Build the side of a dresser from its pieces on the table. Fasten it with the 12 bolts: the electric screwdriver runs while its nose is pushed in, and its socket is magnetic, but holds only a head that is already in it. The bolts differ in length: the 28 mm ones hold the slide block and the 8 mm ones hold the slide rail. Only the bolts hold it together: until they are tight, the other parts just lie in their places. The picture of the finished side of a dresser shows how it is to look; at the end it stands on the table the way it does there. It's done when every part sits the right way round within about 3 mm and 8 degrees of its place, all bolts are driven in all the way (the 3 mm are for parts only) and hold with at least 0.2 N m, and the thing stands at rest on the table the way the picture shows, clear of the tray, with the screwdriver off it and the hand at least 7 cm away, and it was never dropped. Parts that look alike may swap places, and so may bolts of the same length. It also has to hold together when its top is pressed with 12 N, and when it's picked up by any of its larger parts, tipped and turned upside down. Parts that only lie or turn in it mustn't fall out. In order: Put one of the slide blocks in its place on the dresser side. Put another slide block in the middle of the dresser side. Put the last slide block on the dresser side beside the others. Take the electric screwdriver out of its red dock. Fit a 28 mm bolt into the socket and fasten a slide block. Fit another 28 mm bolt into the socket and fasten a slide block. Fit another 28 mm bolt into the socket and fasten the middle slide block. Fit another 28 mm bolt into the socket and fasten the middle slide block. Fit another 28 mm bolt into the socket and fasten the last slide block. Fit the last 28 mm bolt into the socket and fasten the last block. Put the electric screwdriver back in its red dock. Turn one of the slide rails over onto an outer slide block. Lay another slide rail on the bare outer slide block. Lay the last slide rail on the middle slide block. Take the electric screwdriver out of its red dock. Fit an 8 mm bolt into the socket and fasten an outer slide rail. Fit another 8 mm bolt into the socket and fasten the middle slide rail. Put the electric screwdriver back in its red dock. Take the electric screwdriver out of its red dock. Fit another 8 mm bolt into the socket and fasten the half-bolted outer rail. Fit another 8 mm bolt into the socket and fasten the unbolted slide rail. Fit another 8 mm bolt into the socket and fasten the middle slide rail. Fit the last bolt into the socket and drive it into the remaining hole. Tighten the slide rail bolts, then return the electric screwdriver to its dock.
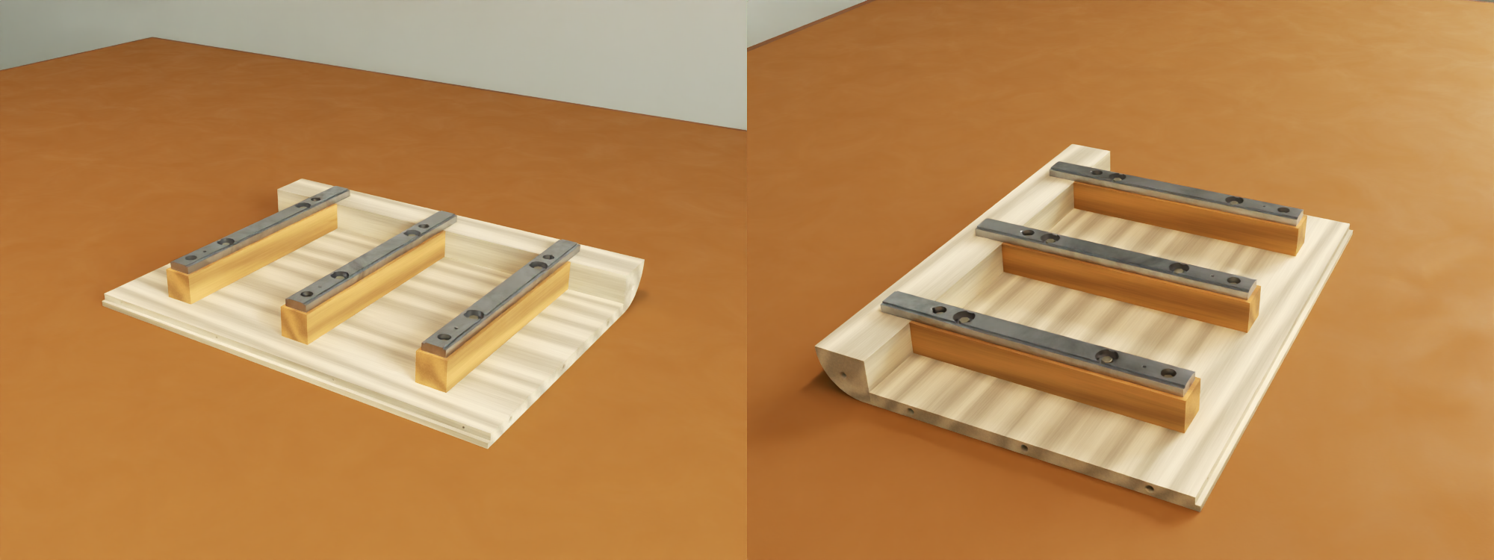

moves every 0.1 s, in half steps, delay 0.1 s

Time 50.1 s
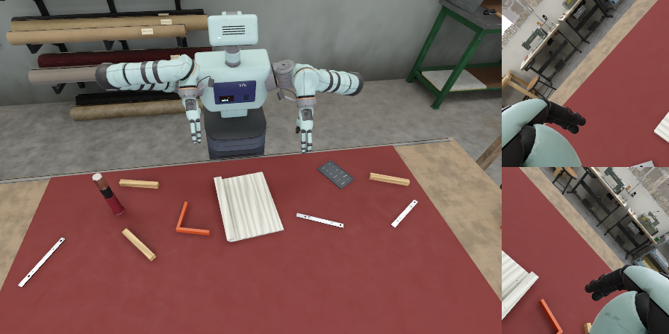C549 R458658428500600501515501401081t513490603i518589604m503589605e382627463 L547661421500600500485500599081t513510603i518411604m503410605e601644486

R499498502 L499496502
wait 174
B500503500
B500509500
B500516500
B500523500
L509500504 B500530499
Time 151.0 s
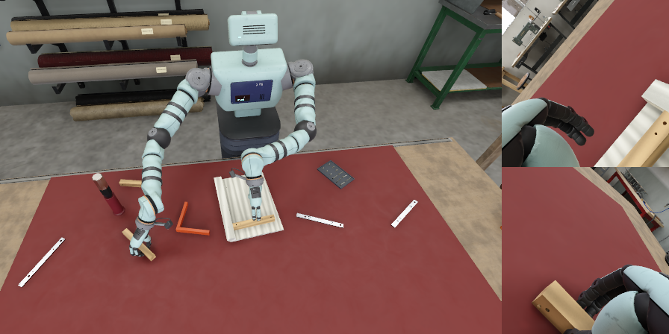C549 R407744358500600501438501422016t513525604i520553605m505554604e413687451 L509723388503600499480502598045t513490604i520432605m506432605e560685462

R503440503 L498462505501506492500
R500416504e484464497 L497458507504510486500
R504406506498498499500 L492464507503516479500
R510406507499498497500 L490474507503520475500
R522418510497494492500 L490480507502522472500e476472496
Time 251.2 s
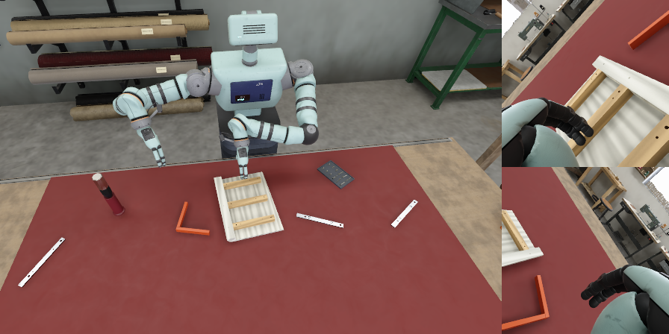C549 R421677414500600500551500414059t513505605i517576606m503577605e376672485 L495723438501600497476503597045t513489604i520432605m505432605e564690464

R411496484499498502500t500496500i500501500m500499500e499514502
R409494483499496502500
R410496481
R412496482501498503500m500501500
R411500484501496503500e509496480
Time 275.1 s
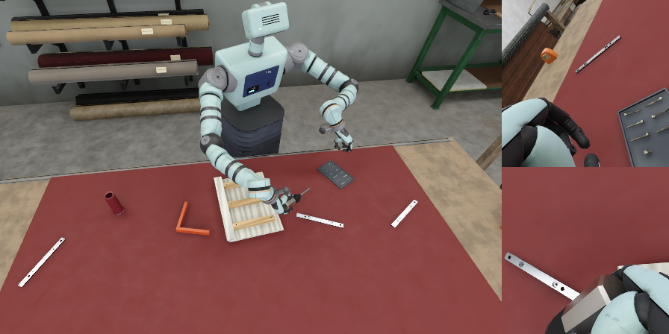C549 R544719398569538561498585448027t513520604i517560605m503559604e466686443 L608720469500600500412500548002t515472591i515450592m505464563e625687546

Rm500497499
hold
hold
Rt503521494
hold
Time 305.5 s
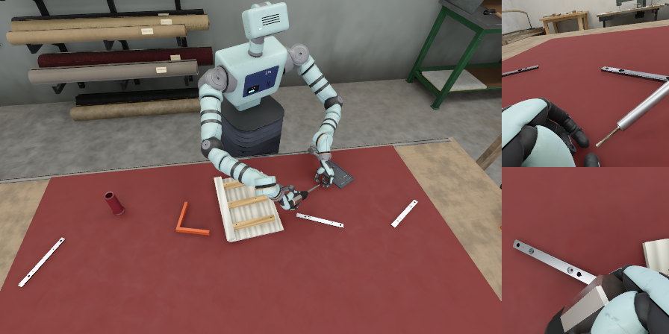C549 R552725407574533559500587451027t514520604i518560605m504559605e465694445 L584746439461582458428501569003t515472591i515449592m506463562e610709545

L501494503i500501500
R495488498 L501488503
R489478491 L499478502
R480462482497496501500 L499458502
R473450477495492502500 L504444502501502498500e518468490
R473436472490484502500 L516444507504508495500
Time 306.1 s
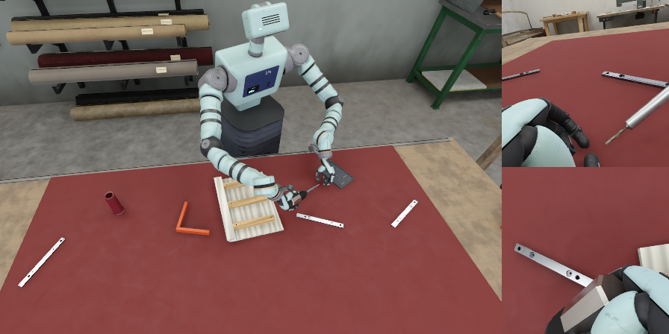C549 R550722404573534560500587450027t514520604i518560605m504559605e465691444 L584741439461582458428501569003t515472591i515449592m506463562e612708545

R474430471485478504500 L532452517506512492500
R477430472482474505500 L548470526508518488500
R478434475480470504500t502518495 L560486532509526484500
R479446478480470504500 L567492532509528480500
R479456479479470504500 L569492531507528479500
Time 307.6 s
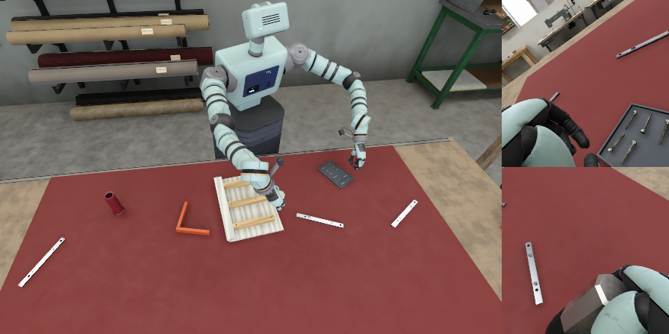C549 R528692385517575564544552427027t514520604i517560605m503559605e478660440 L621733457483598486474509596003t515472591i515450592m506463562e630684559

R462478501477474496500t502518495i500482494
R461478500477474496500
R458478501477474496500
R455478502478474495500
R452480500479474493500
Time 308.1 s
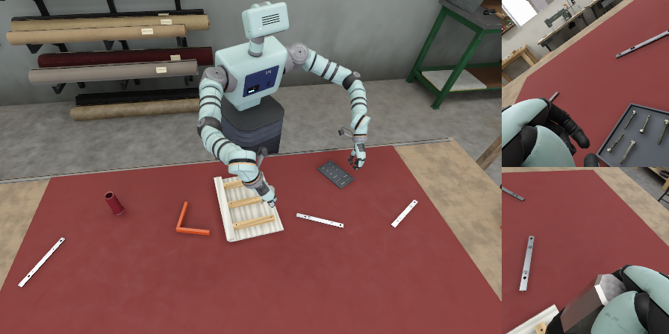C549 R517687383504588548563535431027t514520604i517560605m503559605e465664439 L621733457483598486473509596003t515472591i515450592m506463562e630685559

R449482501479474493500t501518495
R447486500477474492500
R446488498477474492500
R444488497478476490500
R445490499481478489500
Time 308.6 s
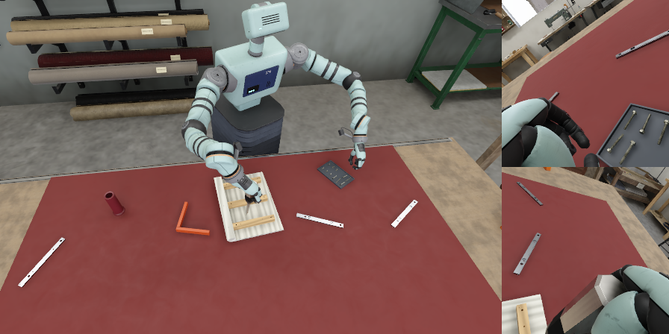C549 R503685381500596528581516444027t513520604i517560605m503559605e451668440 L621733457483598486473509596003t515472591i515450592m506463562e630685559

R453500503484482493500
R465510504487486494500
R480512504494492495500
R494510504
Rt502519495
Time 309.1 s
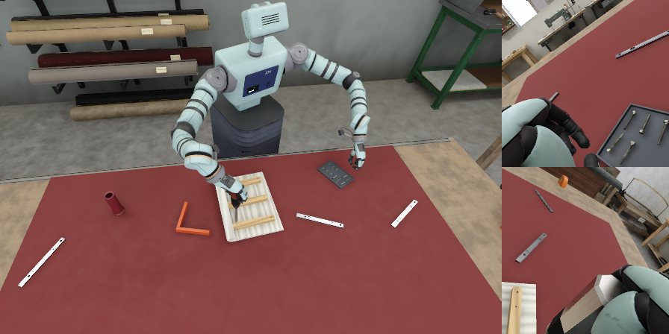C549 R492687381505599515589502455027t513520604i517559605m503558605e440673443 L621733457483598486473509596003t515472591i515450592m506463562e630685559

R500496504
hold
hold
hold
hold
hold
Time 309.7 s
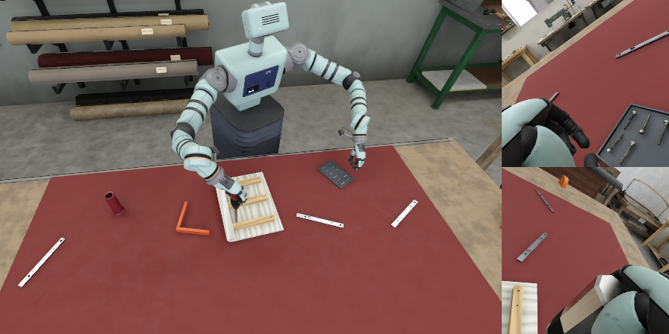C549 R492688381505599515589503455027t513520605i517559605m503558605e440674443 L621733457483598486473509596003t515472591i515450592m506463562e630685559

hold
R500494504
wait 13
Rt501519495
hold
hold
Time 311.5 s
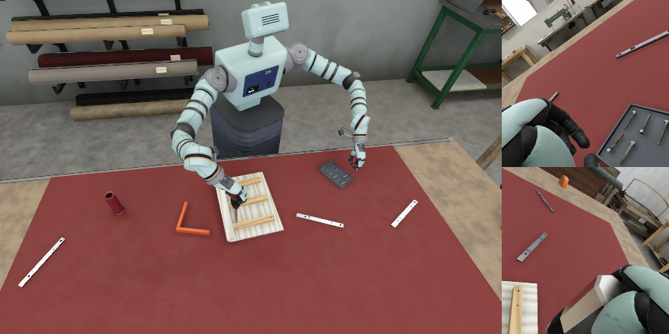C549 R492688381505599515589503455027t513520605i517559605m503558605e440674443 L621733457483598486473509596003t515472591i515450592m506463562e630685559

hold
Rt503519495i500483495
hold
hold
hold
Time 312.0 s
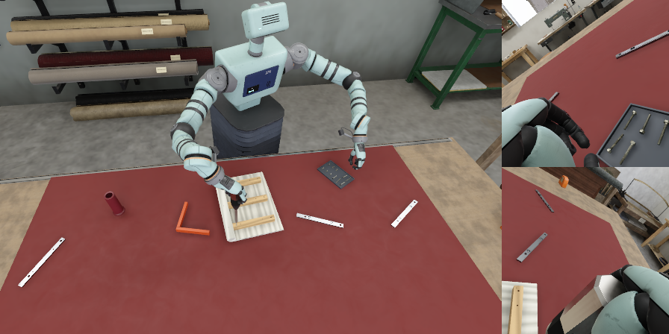C549 R492688381505599515589503455027t513519605i517559605m504558605e440674443 L621733457483598486473509596003t515472591i515450592m506463562e630685559

hold
hold
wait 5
R499494506
R500496511
R500500515
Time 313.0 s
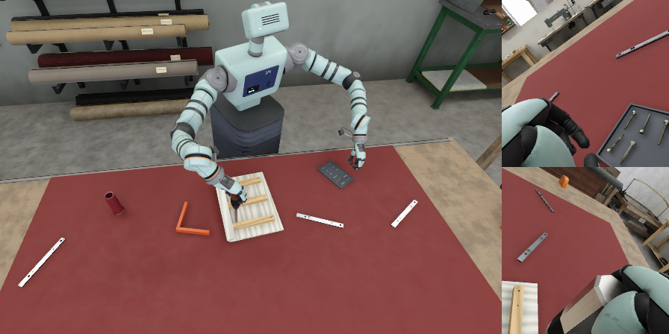C549 R492688381505599515589503455027t513519605i517559605m504558605e440674443 L621733457483598486473509596003t515472591i515450592m506463562e630685559

R500504515
R499506513
R499506508
hold
R498498504
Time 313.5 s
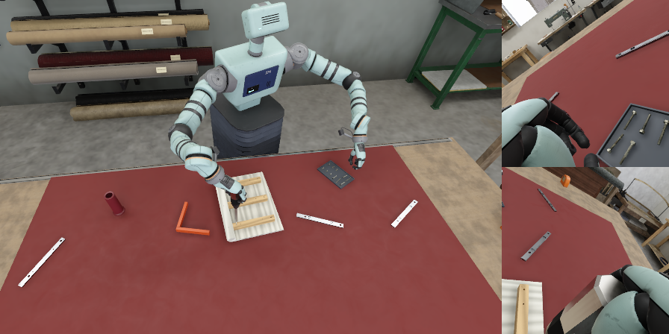C549 R492691383505599515589503455027t513519605i517559605m504558605e437677444 L621733457483598486473509596003t515472591i515450592m506463562e630685559

hold
hold
R501494503
hold
hold
hold
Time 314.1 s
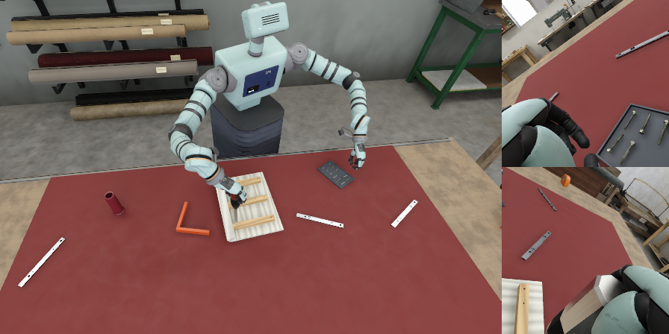C549 R492691383505599515589503455027t513519605i517559605m504558605e437677444 L621733457483598486473509596003t515472591i515450592m506463562e630685559

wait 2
R500494504t503519494
R501494507
hold
R499496506
R500498504
R500498504
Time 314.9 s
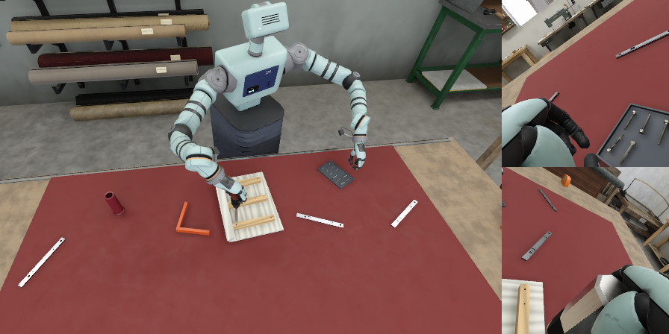C549 R492692384505599515589503455027t513520604i517559605m504558605e437677445 L621733457483598486473509596003t515472591i515450592m506463562e630685559

R500500504
R500500504
R501504503t502519495
R500506500
R499510502
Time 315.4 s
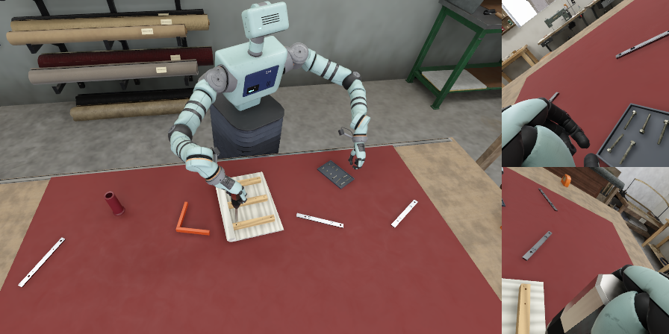C549 R492693384505599515589502455027t513520604i517559605m504558605e437678445 L621733457483598486473509596003t515472591i515450592m506463562e630685559

R499494502
hold
hold
hold
hold
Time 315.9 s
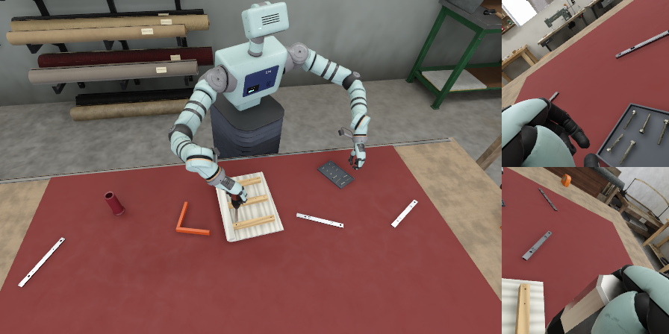C549 R492692384505599515589503455027t513520604i517559605m504558605e437678445 L621734457483598486473509596003t515472591i515450592m506463562e630685559

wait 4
R499496502t503519495
hold
R497494501
R497492501
R498492504
R500490504
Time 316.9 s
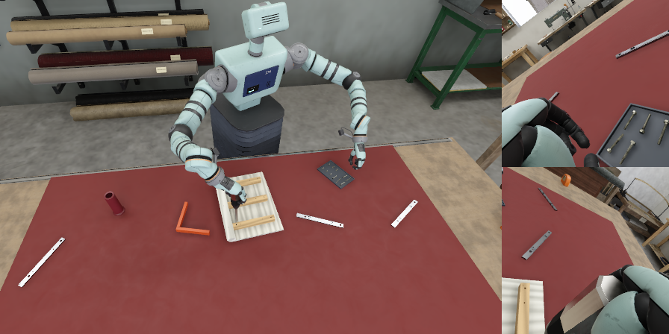C549 R492692383505599515589503455027t514519604i517559605m504558605e437677444 L621734457483598486473509596003t515472591i515450592m506463562e630685559

hold
hold
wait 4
Rm500498499
Rt502519495
R498494504
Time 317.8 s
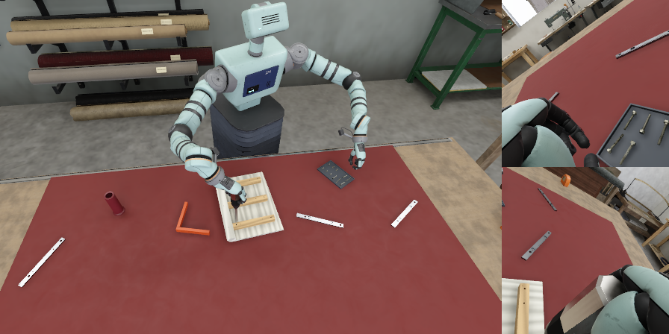C549 R492692383505599515589503455027t514519604i517559605m503558604e437677444 L621733457483598486473509596003t515472591i515450592m506463562e630685559

hold
R497494501
R498494499
R499494502
R498496504
R498498504
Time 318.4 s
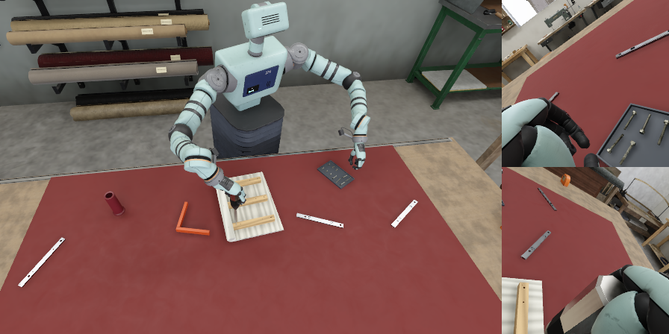C549 R492692383505599515589503455027t513519604i517559605m503558604e437677444 L621733457483598486473509596003t515472591i515450592m506463562e630685559

R501500503
R501502503i500483495
R498506504
R499494502
Rt501519495
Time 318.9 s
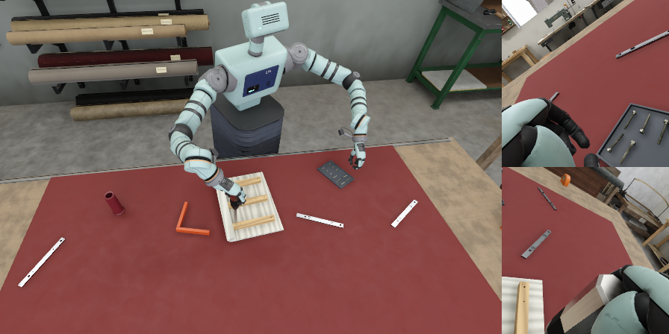C549 R491693383505599515589502455027t514520604i518559605m503558604e437677445 L621733457483598486473509596003t515472591i515450592m506463562e630685559

hold
hold
hold
hold
Rt502519495
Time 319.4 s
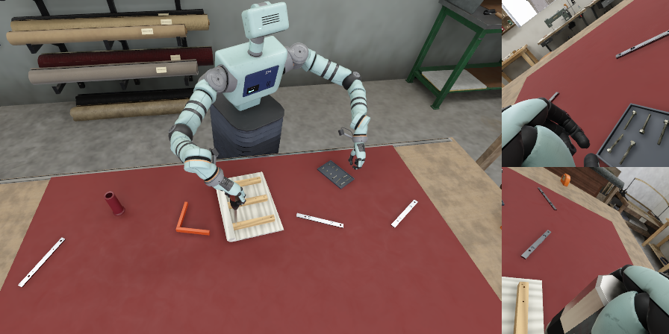C549 R491692383505599515589503455027t513520604i518559605m503558604e437677444 L621733457483598486473509596003t515472591i515450592m506463562e630685559

hold
R500494504
R502494505t503519495
R502492505
R502490505
R502490505
hold
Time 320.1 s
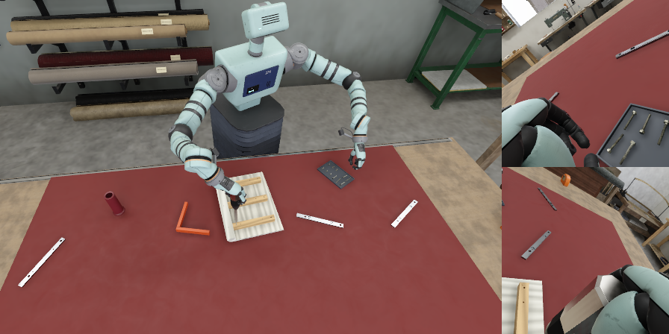C549 R492692383505599515589503455027t513520604i518559605m503558604e437677444 L621733457483598486473509596003t515472591i515450592m506463562e630685559

R500492504
hold
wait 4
R498494504
hold
R498496505
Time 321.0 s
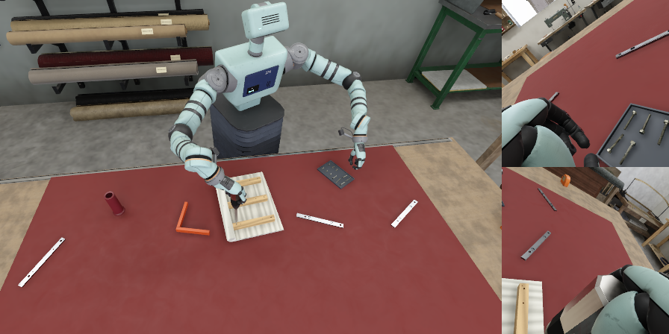C549 R492692383505599515589503455027t513520604i518559605m503558604e437677444 L621733457483598486473509596003t515472591i515450592m506463562e630685559

R498498505
R498498505
R498498504m500498500
R498500504
R498500504
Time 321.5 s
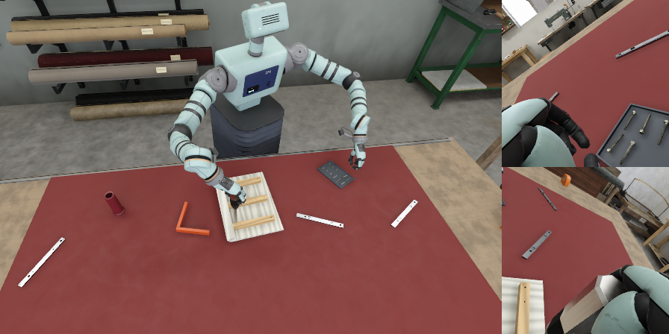C549 R491692383505599515589502455027t513520604i518559605m503559604e436677445 L621733457483598486473509596003t515472591i515450592m506463562e630685559

R500502504t503519494
R501504503
R501504503
R501504503
R498504504
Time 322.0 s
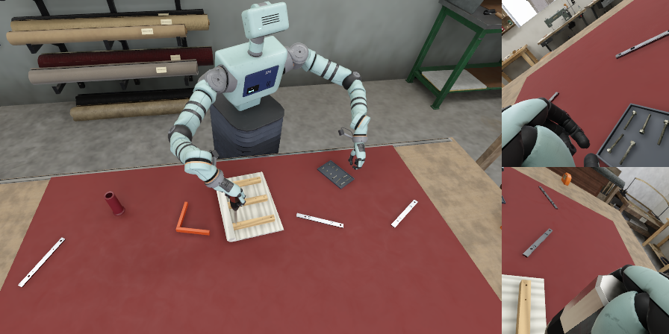C549 R491695383505599515589503455027t513520604i518560605m503559605e436679445 L621733457483598486473509596003t515472591i515450592m506463562e630685559

R498502504
R498500504
R498498504
R500498504
R500500504
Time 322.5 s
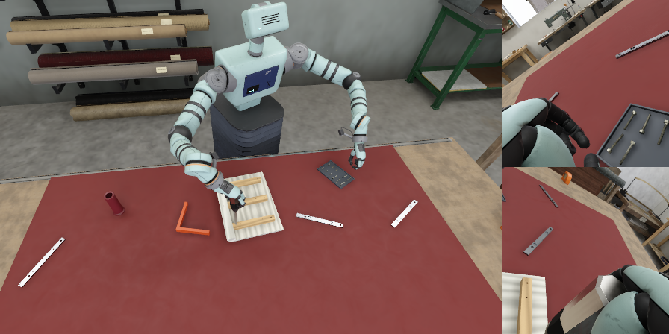C549 R491697383505599515589502455027t513520604i518560605m503559605e436680445 L621733457483598486473509596003t515472591i515450592m506463562e630685559

R501500503t504519495
R501500503
R499494502t503519495
R499494502
hold
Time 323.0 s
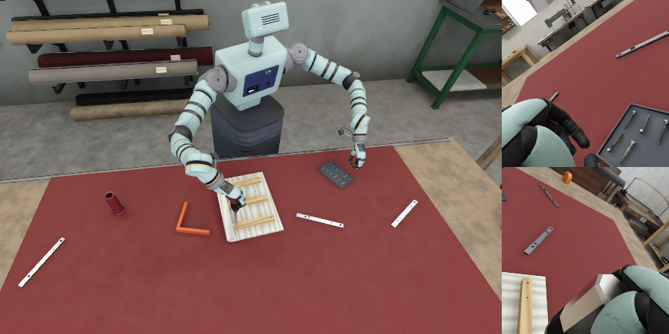C549 R491697383505599515589502455027t514520604i518560605m503558605e436680445 L621733457483598486473509596003t515472591i515450592m506463562e630685559

hold
hold
Rt501519494
hold
hold
Rt502518495
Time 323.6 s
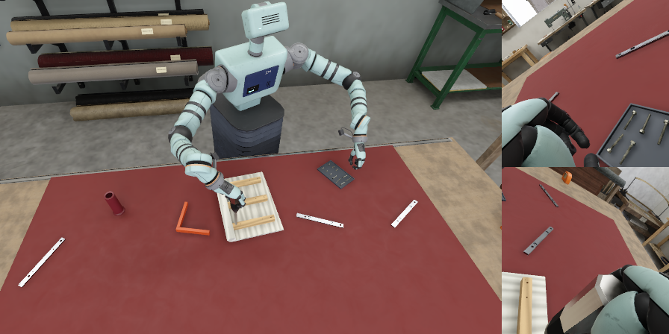C549 R491697383505599515589503455027t514520604i518560605m503558605e436680445 L621733457483598486473509596003t515472591i515450592m506463562e630685559

R500496504499500502500t502517495i499484495
R499494506497500501500t502516496m500499499
R499494506496498500500
R501496507493498501500
R501496507493500501500t502515496i499485496
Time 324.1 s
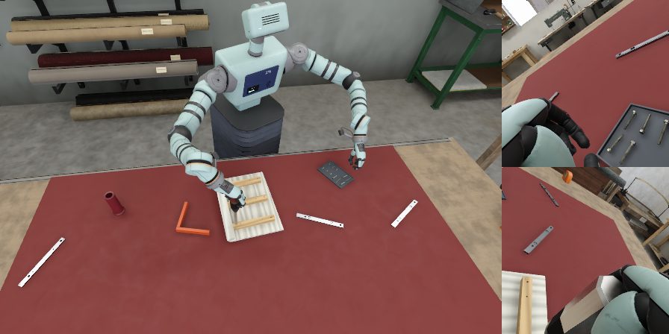C549 R491697383504599513590502456027t513519604i518559605m503558604e435680446 L621733457483598486473509596003t515472591i515450592m506463562e630685559

R499494506493500501500
R501494507495500502500
Ri500485496
R500496504497500501500
hold
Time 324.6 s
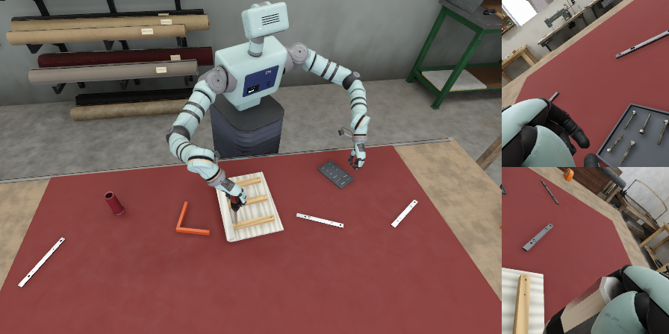C549 R492697384503600508590501456027t514519604i517560605m503559604e434681447 L621733457483598486473509596003t515472591i515450592m506463562e630685559

hold
hold
Rm501499500
hold
hold
Rm500499500
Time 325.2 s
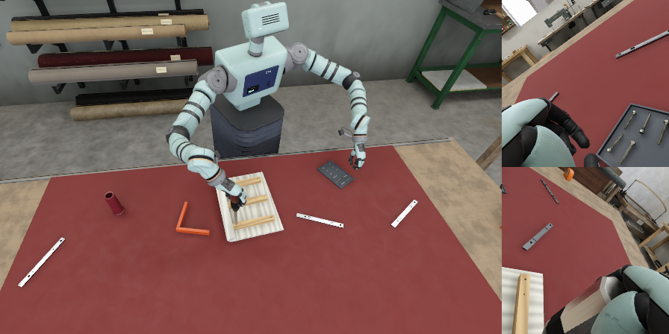C549 R492697384502600507590501456027t514519604i518560605m504559605e433681447 L621733457483598486473509596003t515472591i515450592m506463562e630685559

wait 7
R498500504
R498504504
R501510503t501514497
R501514503
R499514502
R498514499
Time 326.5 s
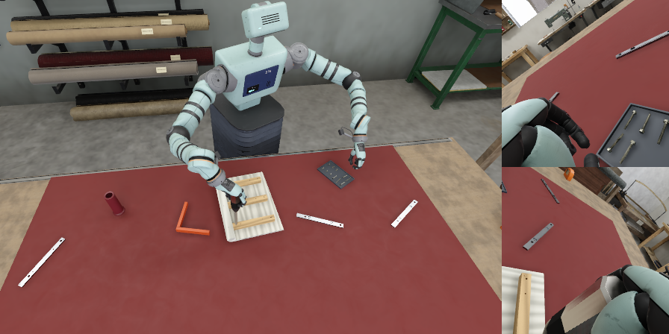C549 R492699384503600507590501456027t513519604i518559605m504559605e433682447 L621733457483598486473509596003t515472591i515450592m506463562e630685559

R498518499
R498520499
R498522499t501516496i499488497m500497499
R496522498
hold
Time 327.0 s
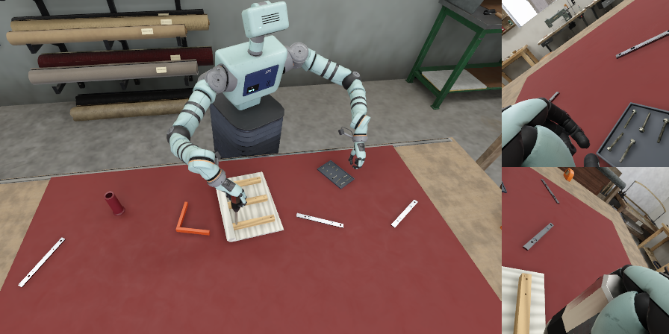C549 R492699385503600507590500456027t513519604i518559605m504559605e433683447 L621733457483598486473509596003t515472591i515450592m506463562e630685559

R496524498
Rt501515496
hold
hold
hold
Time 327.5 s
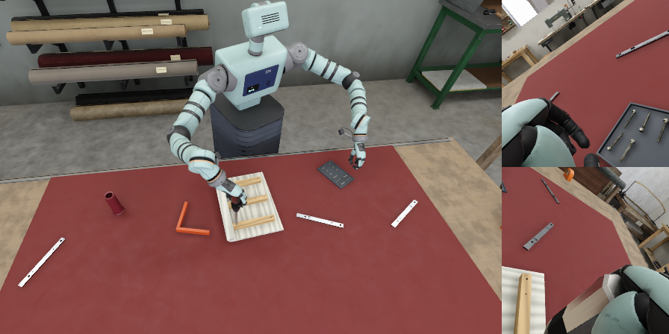C549 R492700385503600507590500456027t513519604i518559605m504558604e434683447 L621733457483598486473509596003t515472591i515450592m506463562e630685559

R495524498
hold
hold
hold
hold
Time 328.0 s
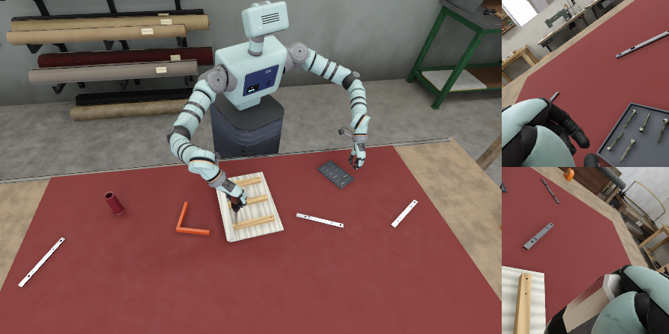C549 R492700385503600507590500456027t513519604i518559605m504558604e434683447 L621733457483598486473509596003t515472591i515450592m506463562e630685559

R496524500
hold
hold
hold
R496524498
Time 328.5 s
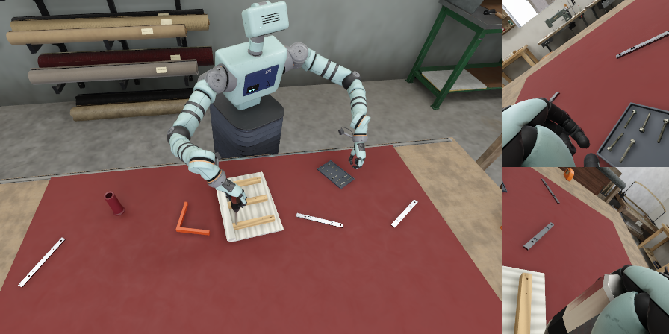C549 R492700385503600506590500456027t512519604i518559605m504558604e433683447 L621733457483598486473509596003t515472591i515450592m506463562e630685559

hold
hold
hold
hold
hold
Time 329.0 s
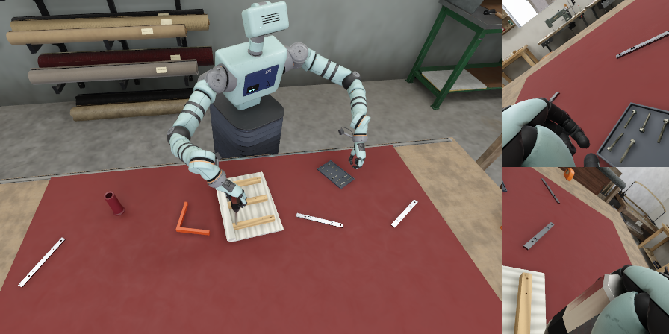C549 R492700385503600506590500456027t512519604i518559605m504558604e434684447 L621733457483598486473509596003t515472591i515450592m506463562e630685559

R495524498
hold
hold
hold
R496524500
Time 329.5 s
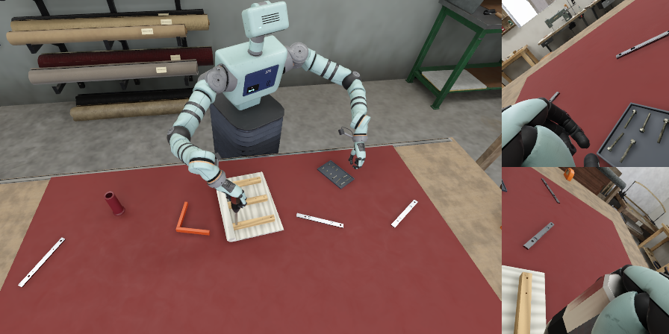C549 R492700385503600506590500456027t512519604i518559605m504558604e434684447 L621733457483598486473509596003t515472591i515450592m506463562e630685559

hold
R496524498
hold
hold
hold
